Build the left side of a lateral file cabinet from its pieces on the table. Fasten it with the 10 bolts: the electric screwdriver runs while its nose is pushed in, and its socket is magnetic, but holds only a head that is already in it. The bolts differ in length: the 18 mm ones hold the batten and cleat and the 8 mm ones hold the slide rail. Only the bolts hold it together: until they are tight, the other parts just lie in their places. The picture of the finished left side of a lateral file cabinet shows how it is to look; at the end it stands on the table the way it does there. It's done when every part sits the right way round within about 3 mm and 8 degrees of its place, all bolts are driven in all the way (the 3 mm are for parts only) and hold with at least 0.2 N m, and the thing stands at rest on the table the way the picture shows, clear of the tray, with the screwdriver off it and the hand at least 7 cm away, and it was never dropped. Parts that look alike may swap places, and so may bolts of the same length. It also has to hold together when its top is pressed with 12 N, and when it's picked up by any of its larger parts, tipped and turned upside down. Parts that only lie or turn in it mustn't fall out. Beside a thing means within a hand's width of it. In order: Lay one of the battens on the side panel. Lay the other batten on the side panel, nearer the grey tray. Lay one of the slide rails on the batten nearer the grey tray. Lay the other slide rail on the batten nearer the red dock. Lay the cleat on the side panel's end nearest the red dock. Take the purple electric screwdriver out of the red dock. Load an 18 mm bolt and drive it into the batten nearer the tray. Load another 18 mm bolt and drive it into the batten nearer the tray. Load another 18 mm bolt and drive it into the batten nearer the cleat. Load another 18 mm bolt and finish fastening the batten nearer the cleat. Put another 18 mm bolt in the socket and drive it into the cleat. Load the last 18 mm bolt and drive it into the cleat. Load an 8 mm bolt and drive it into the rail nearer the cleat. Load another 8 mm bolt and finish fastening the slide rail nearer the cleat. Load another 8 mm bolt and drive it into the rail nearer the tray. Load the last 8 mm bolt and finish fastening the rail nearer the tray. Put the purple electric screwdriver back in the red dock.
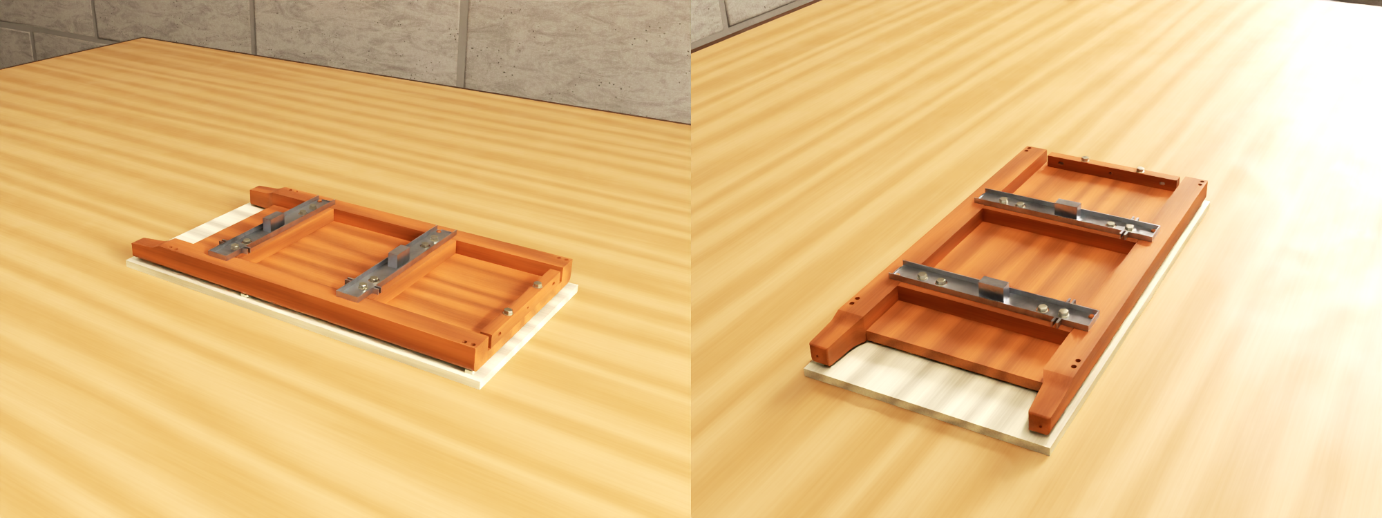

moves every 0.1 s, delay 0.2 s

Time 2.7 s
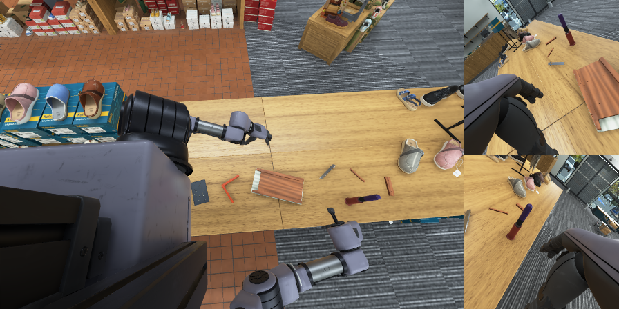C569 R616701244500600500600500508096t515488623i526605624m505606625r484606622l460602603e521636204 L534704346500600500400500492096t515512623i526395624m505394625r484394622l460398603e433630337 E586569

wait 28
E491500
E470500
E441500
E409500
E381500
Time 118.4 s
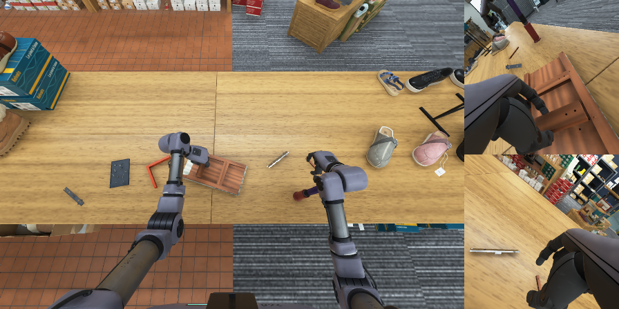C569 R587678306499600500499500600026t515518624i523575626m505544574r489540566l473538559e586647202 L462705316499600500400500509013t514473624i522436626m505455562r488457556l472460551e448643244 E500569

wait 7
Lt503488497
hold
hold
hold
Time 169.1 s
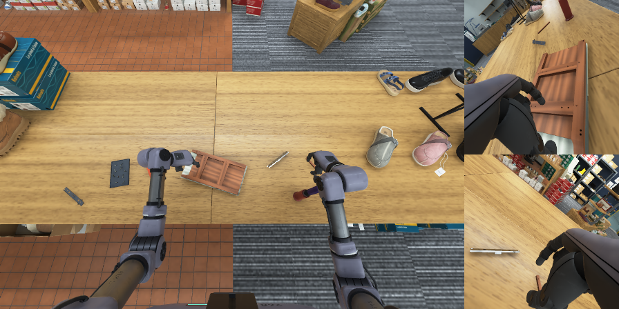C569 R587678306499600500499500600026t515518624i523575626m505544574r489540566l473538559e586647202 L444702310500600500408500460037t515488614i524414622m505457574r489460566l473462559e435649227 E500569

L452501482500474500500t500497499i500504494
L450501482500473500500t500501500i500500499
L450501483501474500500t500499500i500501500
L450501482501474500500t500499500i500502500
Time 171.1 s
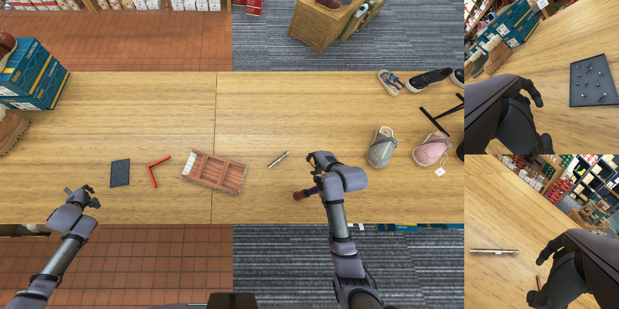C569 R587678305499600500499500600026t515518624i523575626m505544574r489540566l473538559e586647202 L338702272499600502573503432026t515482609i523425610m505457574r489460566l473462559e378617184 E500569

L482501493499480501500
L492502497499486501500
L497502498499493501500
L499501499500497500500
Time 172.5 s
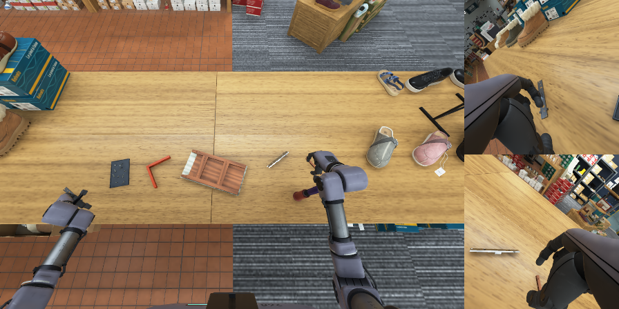C569 R587678306500600500499500600026t515518624i523575626m505544574r489540566l473538559e586647202 L327702268497600501593503463026t515482609i523425610m505457574r489460566l473462559e379620189 E500569

B500548501
B500551501
B500548500
B500537500
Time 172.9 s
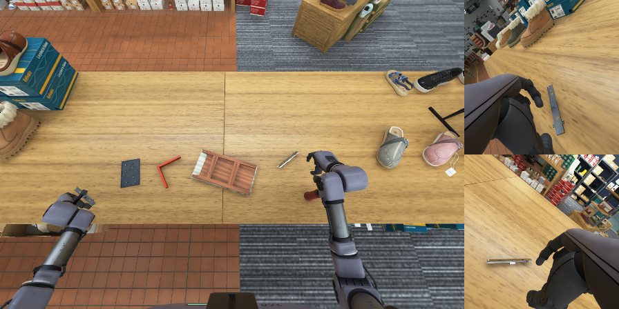C569 R580677304499600500500500600026t515518624i523575626m505544574r489540566l473538559e582646200 L320701267497600501593503463026t515482609i523425610m505457574r489460566l473462559e375619187 E500569

B500522500
hold
hold
hold
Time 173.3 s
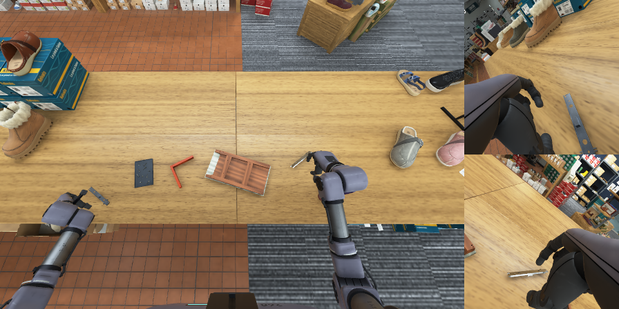C569 R586680309499600500500500600026t515518624i523575626m505544574r489540566l473538559e585648205 L325703274497600501592503462026t515482609i523425610m505457574r489460566l473462559e378622194 E500569

hold
hold
hold
hold
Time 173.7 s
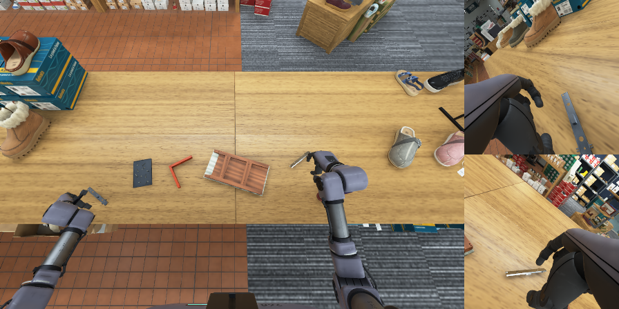C569 R587680309499600500500500600026t515518624i523575626m505544574r489540566l473538559e584648205 L326704274497600501592503462026t515482609i523425610m505457574r489460566l473462559e377622194 E500569

hold
hold
hold
hold
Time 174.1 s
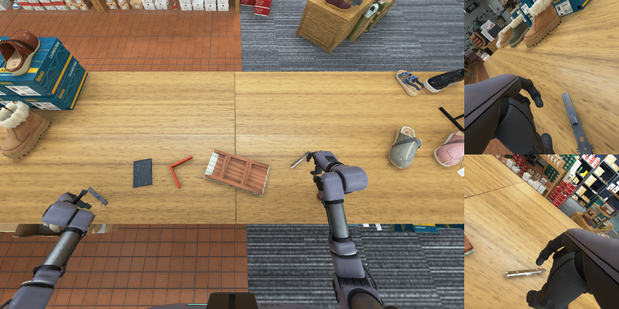C569 R587680309499600500500500600026t515518624i523575626m505544574r489540566l473538559e585648205 L326704274497600501592503462026t515482609i523425610m505457574r489460566l473462559e377622194 E500569

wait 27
L500502501t500497500i500502500
L500511507i500501500
L501522514500501500500t501496499i500503499m500500499r500500499
L502534519t501494498i500506498m500500497r500500497l500500497
L501538519500502501500t500494498i499507497
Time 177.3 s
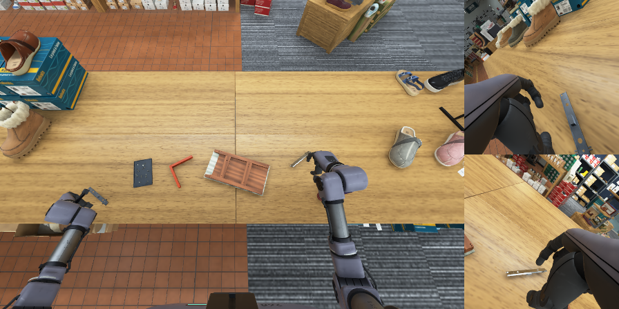C569 R587680309499600500500500600026t515518624i523575626m505544574r489540566l473538559e585648205 L326707276497600501592503462023t515480609i523426610m505457574r489460566l473462559e379624195 E500569

L501530513t500495499i500506498m500500497r500500497
L500521506t500496500m500500497r500500497l500500498
L499511501t500497500i500502500m500500497l500500498
L500505500t499504501i500496502m500500504r500500504l500500503
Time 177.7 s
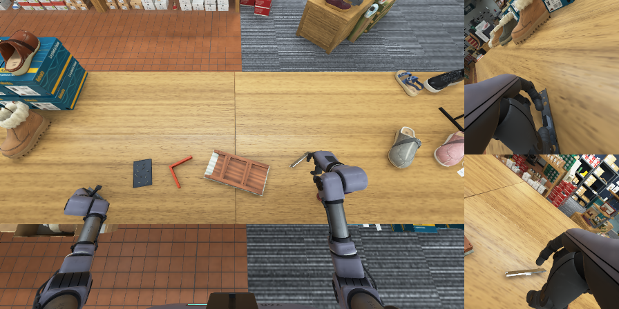C569 R587680309500600500500500600026t515518624i523575626m505544574r489540566l473538559e584648205 L327721283497600501591503460013t516473607i523434607m505457571r489460563l473462556e391637209 E500569

Ll500500504
Lt500505501
Li500498501
hold
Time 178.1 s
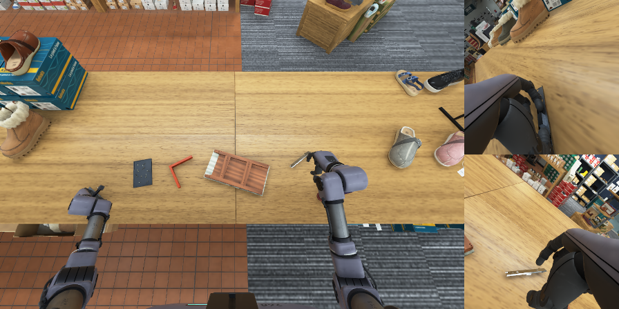C569 R587680309500600500500500600026t515518624i523575626m505544574r489540566l473538559e584648205 L327723283497600501591504460017t515476608i523431609m505457574r489460565l473462559e393638213 E500569

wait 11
Lt500497500i500503500
Lt500495500i500505500
hold
Li500505500
Li500505500
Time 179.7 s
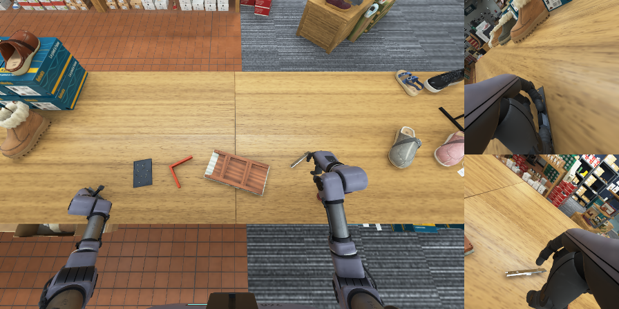C569 R587680309499600500500500600026t515518624i523575626m505544574r489540566l473538559e584648205 L327723283497600501592504460014t516474608i523433610m505457574r489460566l473462559e393638212 E500569

Lt500499500i500505500
Lt500498500i500505500
Lt500497500i500505500
Lt500496500i500505500
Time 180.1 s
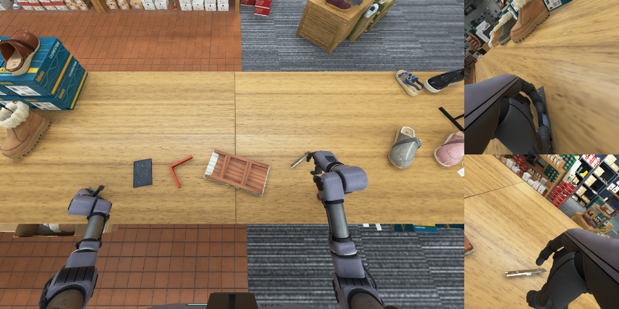C569 R587680309499600500500500600026t515518624i523575626m505544574r489540566l473538559e584648205 L327723283497600501592504460008t516471608i522439610m505457574r489460566l473462559e393638212 E500569

Lt500500499i500501499
Lt500496498i500504497m500500498r500500499l500500499
Lt501493497i500507496m500500497r500500497l500500497
Lt501492497i499507496m500500497
Lt501491497i499508496m500500497r500500497
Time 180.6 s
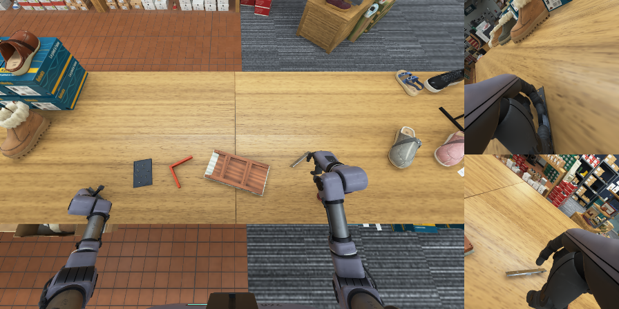C569 R587680309499600500500500600026t515518624i523575626m505544574r489540566l473538559e585648205 L327723283497600501592504460006t516471608i522441610m505457574r489460566l473462559e393638212 E500569

Lm500500497r500500497l500500498
Lm500500497l500500498
Lm500500497r500500497l500500498
Lm500500497l500499498
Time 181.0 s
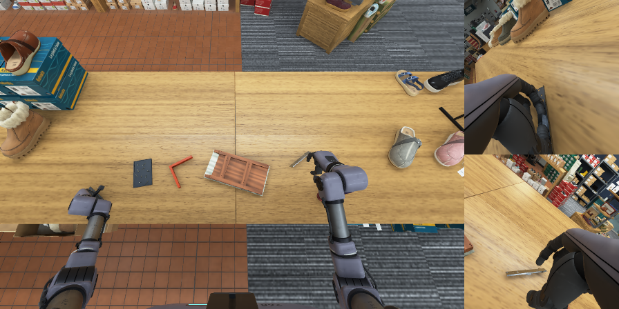C569 R587680309499600500500500600026t515518624i523575626m505544574r489540566l473538559e584648205 L327723283497600501592504460005t515469608i522442609m505456570r489460562l473462556e393638212 E500569

Lm500500497r500499497l500499498
Lm500500497l500499498
Lr500499498l500499498
Lt502491497m500499498r500499498
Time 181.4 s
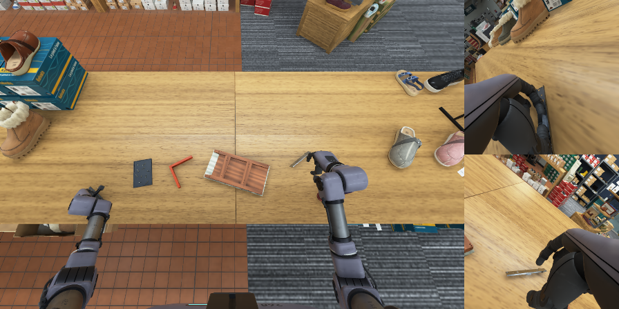C569 R587680309499600500500500600026t515518624i523575626m505544574r489540566l473538559e584648205 L327723283497600501592504460005t515469608i522442609m505456566r488459559l473461553e393638212 E500569

Ll500499499
Lm500499499r500499499
Li499509496
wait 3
L500500500
L500499500
L500498500
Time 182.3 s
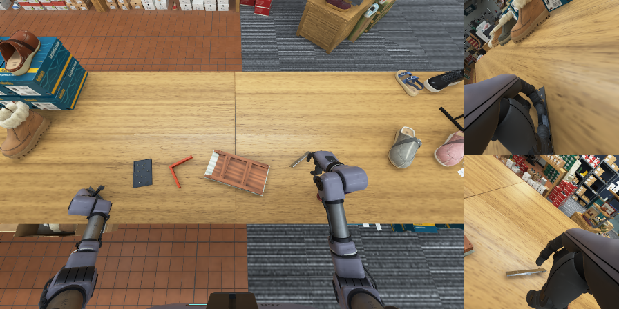C569 R587680309499600500500500600026t515518624i523575626m505544574r489540566l473538559e584648205 L327723283496600501591504460006t515469608i522442610m505455563r488457556l472460551e393638212 E500569

L500497500
L502494501
L509488504500501499500
L519483507500504499500
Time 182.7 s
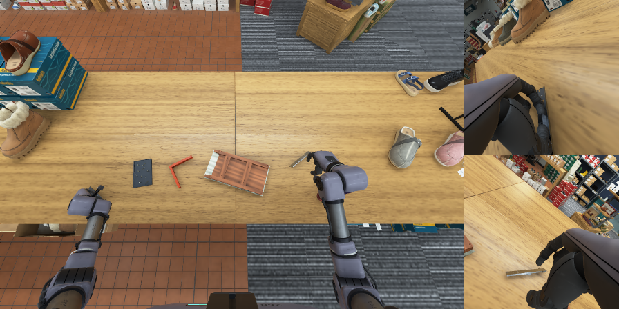C569 R587680309499600500500500600026t515518624i523575626m505544574r489540566l473538559e584648205 L327722283496600501592504460005t515469608i522442610m505455563r488457556l472460551e392638212 E500569

L532482512500510500500
L542484517500516500500
L547488518500518500500
L547491518500518500500
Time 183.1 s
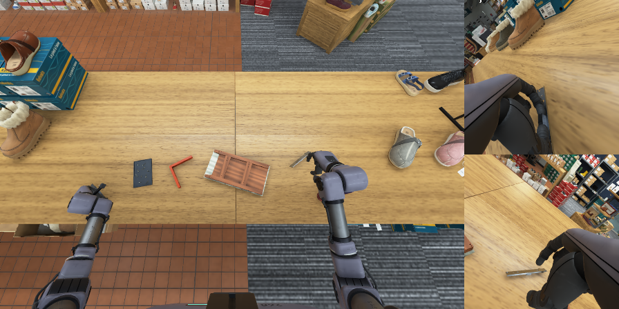C569 R587680309499600500500500600026t515518624i523575626m505544574r489540566l473538559e585648205 L335716286497600502588504453005t515469608i522442610m505455563r488457556l472460551e391637205 E500569

L549493518500518499500
L549494519500518499500
L548494519500518499500
L547494519500518499500
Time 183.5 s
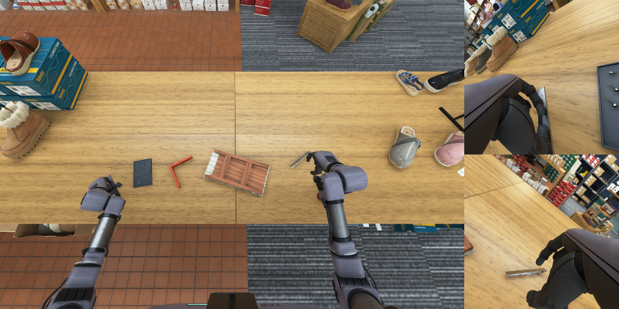C569 R587680309500600500500500600026t515518624i523575626m505544574r489540566l473538559e584648205 L355711293497600502573504432005t515469608i522442610m505455563r488457556l472460551e395639200 E500569

L548494519500518500500
L550494519500518500500
L548495519500518499500
L547496519500518499500
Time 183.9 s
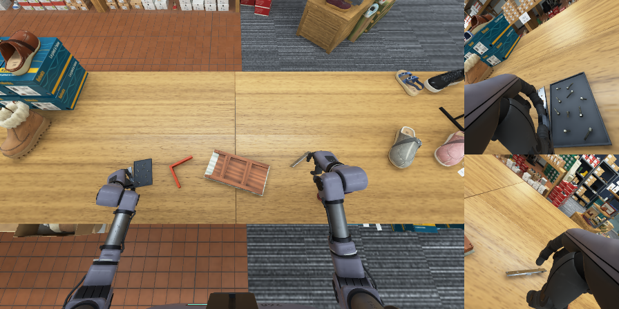C569 R587680309500600500500500600026t515518624i523575626m505544574r489540566l473538559e584648205 L376708302497600503552504415005t515469608i522442610m505455563r488457556l472460551e404644200 E500569

L546496518500518499500i499509495
L547496518500518500500
L548497519500519500500
L546498519500518499500
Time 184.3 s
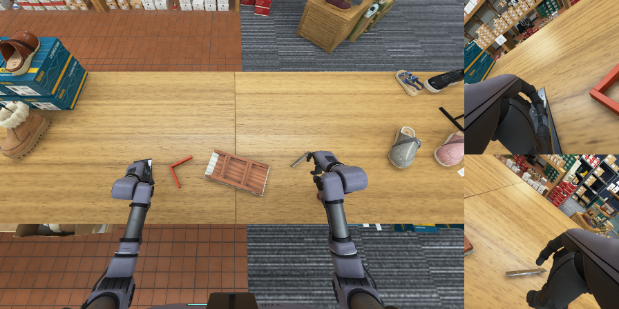C569 R587680309500600500500500600026t515518624i523575626m505544574r489540566l473538559e584648205 L397707309499600503527503404005t515469608i522442610m505455563r488457556l472460551e416650205 E500569

L543499519500518499500t503491497
L538501516500515500500
L528502511500509500500
L518503505500504499500
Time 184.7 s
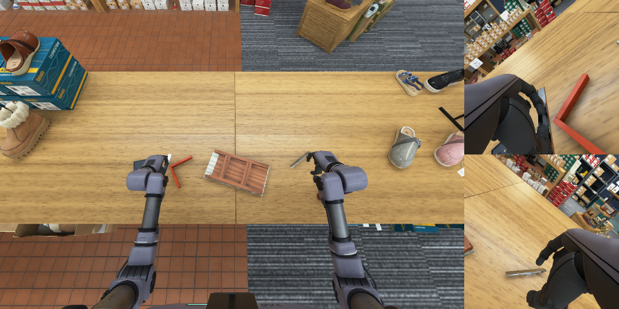C569 R587680309500600500500500600026t515518624i523575626m505544574r489540566l473538559e584648205 L417706318499600503500503400005t515469608i522442610m505455563r488457556l472460551e429653212 E500569

L508502502
L503502501
L501501500
hold
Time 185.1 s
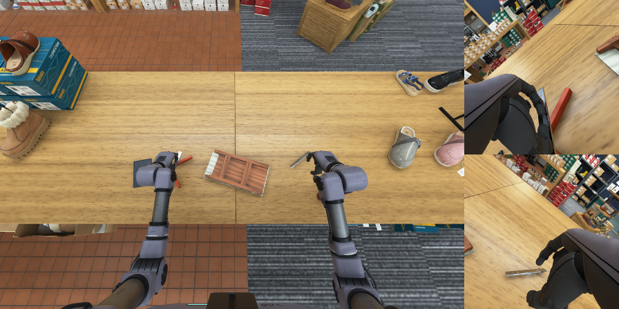C569 R587680309500600500500500600026t515518624i523575626m505544574r489540566l473538559e584648205 L426707321500600504491504400005t516469609i522442610m505455563r488457556l472460551e435654216 E500569

hold
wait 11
B500499500
B500493500
B500481500
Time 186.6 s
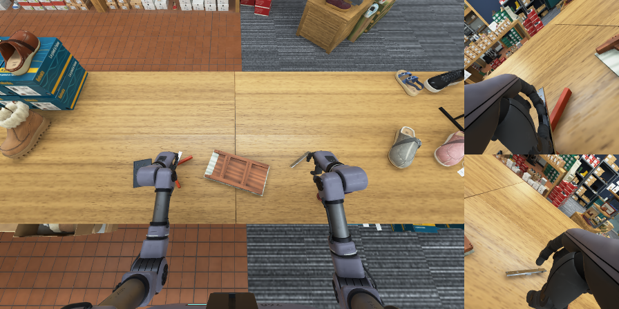C569 R587680309499600500500500600026t515518624i523575626m505544574r489540566l473538559e584648205 L426707321500600504491504400005t516469609i522442610m505455563r488457556l472460551e436654216 E500569

Lt501491497 B500467500
B500455500
B500447500
B500441500
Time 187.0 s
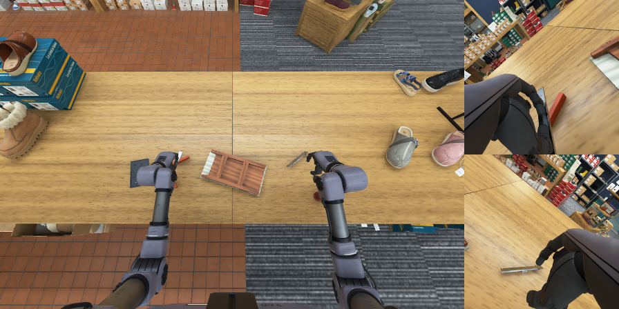C569 R589681306499600500499500600026t515518624i523575626m505544574r489540566l473538559e589650202 L428708316500600504493504400005t516469609i522442610m505455563r488457556l472460551e440655211 E500569

B500437500
Lt502491496 B500438499
B500443499
B500449500
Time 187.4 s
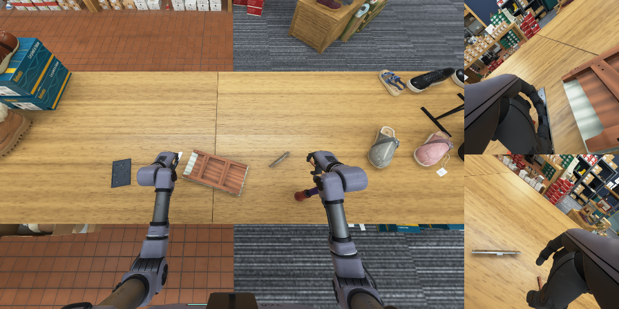C569 R591678306500600500499500600026t515518624i523575626m505544574r489540566l473538559e590647202 L431705316500600504492504400005t515469609i522442610m505455563r488457556l472460551e441652211 E500569

B500459500
B500470500
B500484500
hold
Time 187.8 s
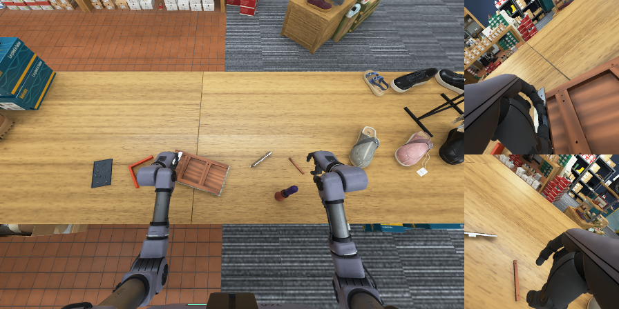C568 R592679306500600500501500600026t515518624i523575626m505544574r489540566l473538559e589647202 L432706319500600504491504400005t515469608i522442610m505455563r488457556l472460551e440652213 E500569

hold
hold
hold
hold
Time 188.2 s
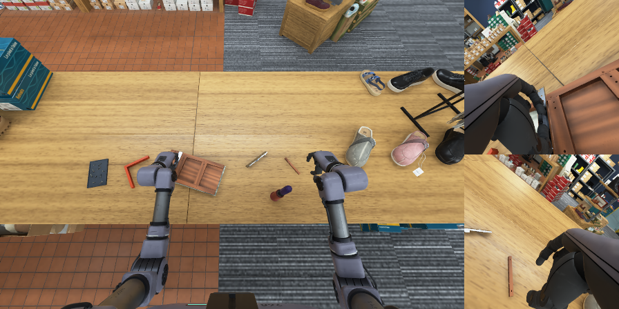C569 R585680306499600500500500600026t515518624i523575626m505544574r489540566l473538559e584648202 L425707316500600504492504400005t515469608i522442610m505455563r488457556l472460551e435654211 E500569

hold
hold
hold
hold
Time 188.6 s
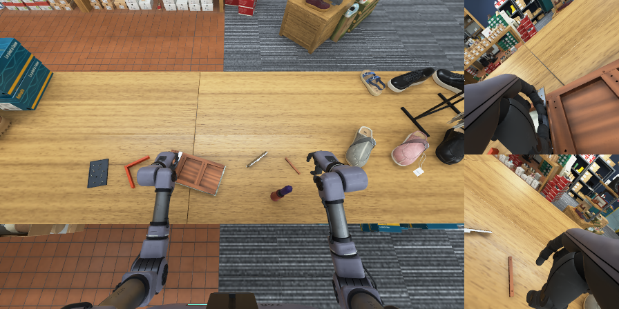C569 R585680306499600500500500600026t515518624i523575626m505544574r489540566l473538559e584648202 L425707316500600504492504400005t515469608i522442610m505455563r488457556l472460551e435654211 E500569

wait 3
L500501500
L502505499
L503508498
L502508498
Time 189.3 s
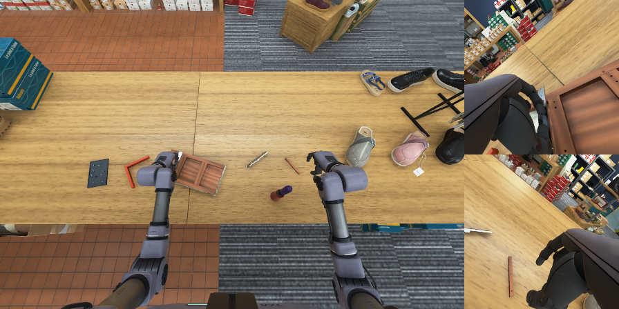C569 R585680306499600500500500600026t515518624i523575626m505544574r489540566l473538559e584648202 L425707316500600504492504400005t515469608i522442610m505455563r488457556l472460551e435654211 E500569

L501507500
L500505501
L500503500
hold
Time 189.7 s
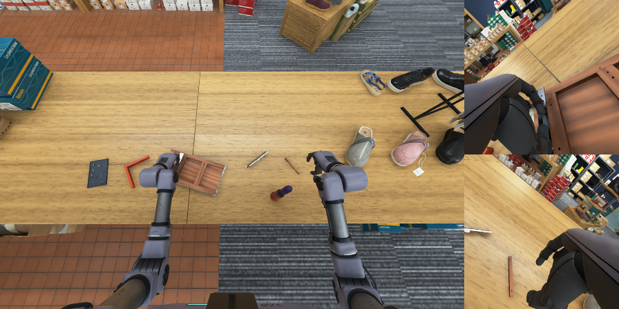C569 R585680306499600500500500600026t515518624i523575626m505544574r489540566l473538559e584648202 L426711316500600503492503400005t515469608i522442610m505455563r488457556l472460551e436654211 E500569

hold
hold
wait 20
L502503500501501500500
L505506500503502501500
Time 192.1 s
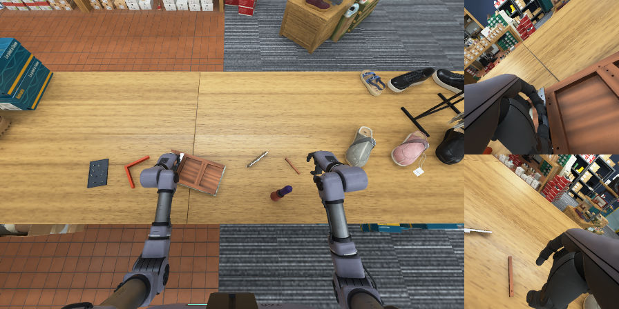C569 R585680306499600500500500600026t515518624i523575626m505544574r489540566l473538559e584648202 L426711316500600504492504400005t515469608i522442610m505455563r488457556l472460551e436654211 E500569

L505508500503502501500
L502508500
L500505501
hold
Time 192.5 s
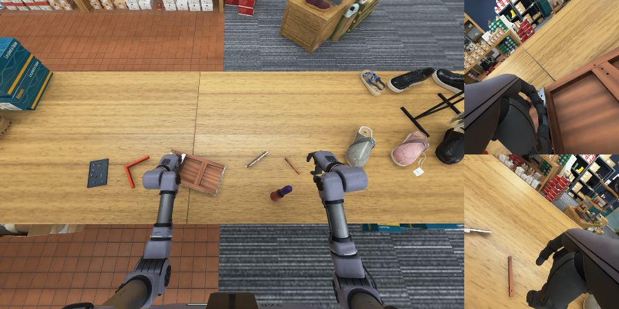C569 R586680306500600500500500600026t515518624i523575626m505544574r489540566l473538559e584648202 L428714316499600507490507401005t515469608i522442610m505455563r488457556l472460551e438654210 E500569

hold
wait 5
Li499509494
hold
hold
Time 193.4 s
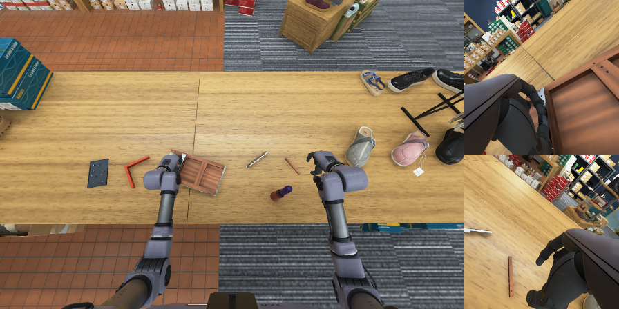C569 R585680306499600500500500600026t515518624i523575626m505544574r489540566l473538559e584648202 L428715316499600507490507401005t515469608i522442610m505455563r488457556l472460551e438654211 E500569

Lt502492497
hold
hold
hold
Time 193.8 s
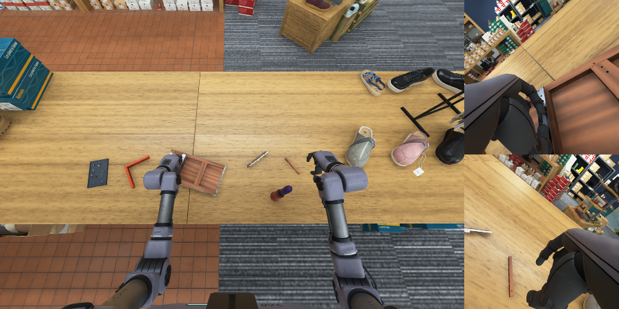C569 R585680306499600500500500600026t515518624i523575626m505544574r489540566l473538559e584648202 L428715316499600507490507401005t516469608i522442610m505455563r488457556l472460551e438654211 E500569

hold
L500501500
L500502500499500499500
L500502500
L500502500
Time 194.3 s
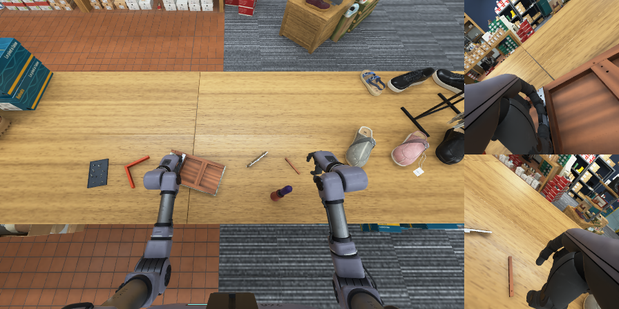C569 R585680306499600500500500600026t515518624i523575626m505544574r489540566l473538559e584648202 L428715316500600507490507401006t516469608i522442610m505455563r488457556l472460551e438654211 E500569

L500502500
L500502500
L500502500
L500503499
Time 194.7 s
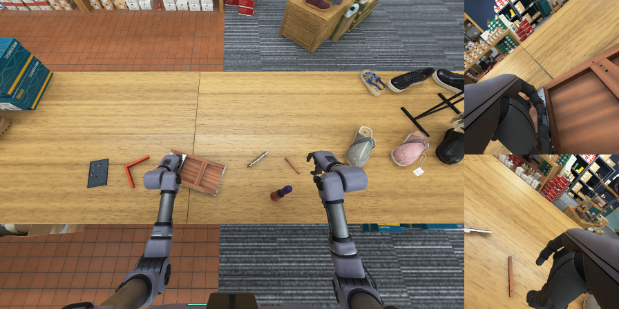C569 R585680306500600500500500600026t515518624i523575626m505544574r489540566l473538559e584648202 L428716316500600506490506401006t516470608i522442610m505455563r488457556l472460551e437654211 E500569

hold
L500500500
hold
hold
hold
hold
hold
hold
Li499508495
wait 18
Li500508496
Lt501496499i500504498
Lt500501500i500499500
hold
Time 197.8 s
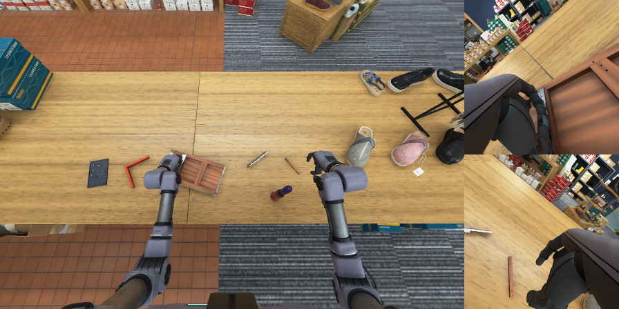C569 R585680306499600500500500600026t515518624i523575626m505544574r489540566l473538559e584648202 L428716316500600506490506401006t516470608i522442609m505455563r488457556l472460551e437654211 E500569

Lt500501500i500499500
Lt500501500i500499500
Lt500502500i500498500
Lt500507502i501493500m500500502r500501502l500501501
Lt500510501i501490500m500501506r500501505l500501504
L500500499t500510501r500501505l500501504
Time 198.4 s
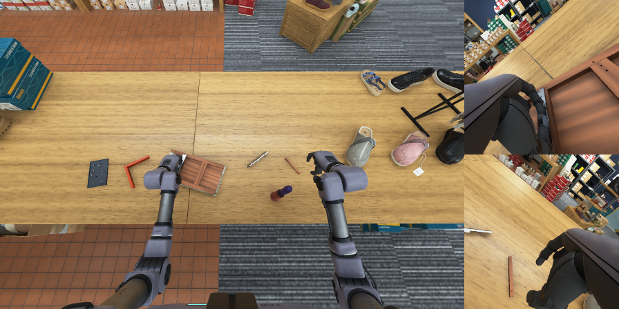C569 R585680306499600500500500600026t515518624i523575626m505544574r489540566l473538559e584648202 L428716316500600506490506401010t516472608i522439610m505455563r488457556l472460551e437654211 E500569

Lt500508500m500500506r500501506l500501505
Lm500500506r500501505l500501504
Lr500501504l500501504
Lt500501500r500501503
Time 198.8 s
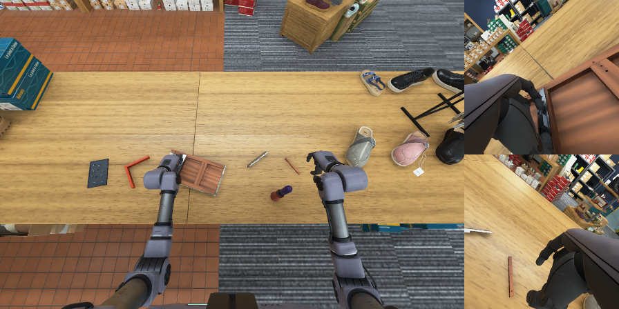C569 R585680306499600500500500600026t515518624i523575626m505544574r489540566l473538559e584648202 L428716316500600506490506401024t515482608i523430610m505456570r489459562l473462556e437654211 E500569

Lm500500501
Lt500499500
hold
Lt500498500
Lt500498501
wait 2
Lt501499501
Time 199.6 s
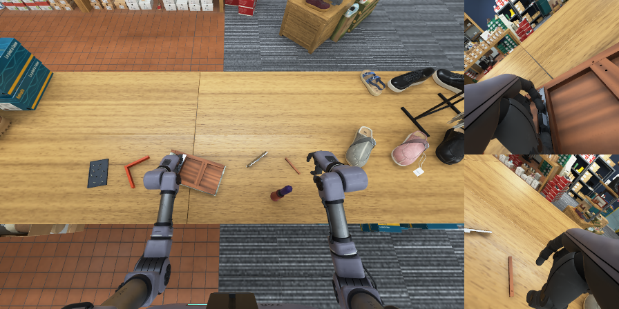C569 R585680306499600500500500600026t515518624i523575626m505544574r489540566l473538559e584648202 L428716316500600506490506401022t515481608i523430610m505456574r489460566l473462559e437654211 E500569

L500501500
Lt500499501
Lt500499500
Lt500499500
hold
hold
hold
hold
hold
hold
hold
hold
hold
hold
Lt499501501
hold
hold
hold
Lt500501500
hold
hold
hold
hold
hold
hold
hold
Lt500501501
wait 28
Lt499501501
hold
Lt499501500
Lt499500500
hold
hold
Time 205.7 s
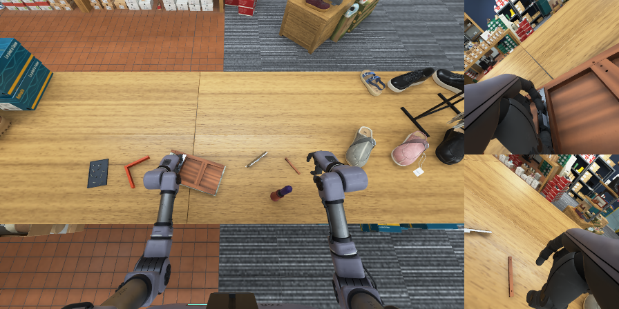C569 R585680306499600500500500600026t515518624i523575626m505544574r489540566l473538559e584648202 L428716316500600506490506401021t515479608i523430610m505456574r489460566l473462559e437654211 E500569

hold
Lt501500500
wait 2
Ri500501500
Rt500494501i501508501
Rt500483501i502518501
Rt500477500i502525499
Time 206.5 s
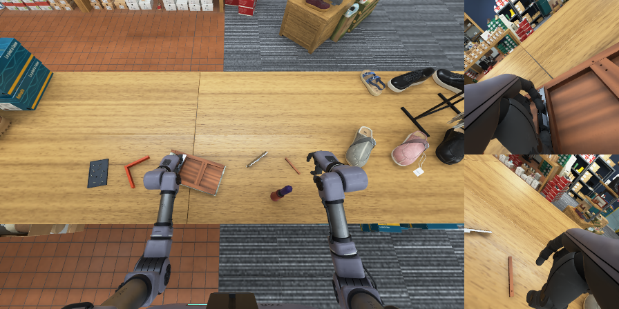C569 R585680306499600500500500600026t515518624i523575626m505544574r489540566l473538559e584648202 L428716316500600506490506401021t515479608i523430610m505456574r489460566l473462559e437654211 E500569

Rt501477498
Rt500484497i501513498
Rt500492498
hold
